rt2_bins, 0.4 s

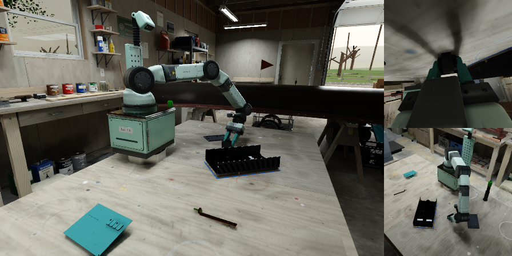R 340 304 30, -19 -61 -77, 96 -30 0, 42. Camera 613 -800 418, -40 88 -26, 91 42 1

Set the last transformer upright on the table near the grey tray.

0 125 131 142 132 121 125 169
